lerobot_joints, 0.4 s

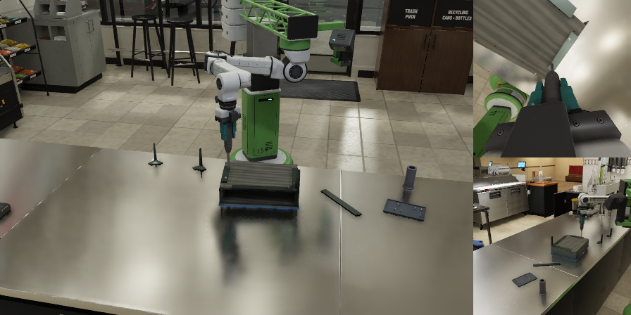R joints 103 97 -86 113 98 -91 -11, 623 -411 232, 0 0 -100, 35 -94 0, 32. Torso joints 356. Base. Camera 2193 -878 965, -85 27 -45, 31 95 -1
{"j1.pos": 103.2, "j2.pos": 96.8, "j3.pos": -85.8, "j4.pos": 112.5, "j5.pos": 98.2, "j6.pos": -91.3, "j7.pos": -10.9, "grip.pos": 34, "t1.pos": 356.2, "forward.pos": 0.0, "left.pos": 0.0, "turn_left.pos": 0.0}

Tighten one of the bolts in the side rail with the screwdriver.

{"j1.pos": 103.4, "j2.pos": 96.4, "j3.pos": -86.2, "j4.pos": 113.0, "j5.pos": 97.3, "j6.pos": -90.8, "j7.pos": -10.7, "grip.pos": 0, "t1.pos": 355.9, "forward.pos": -0.2, "left.pos": -0.1, "turn_left.pos": 0.0}
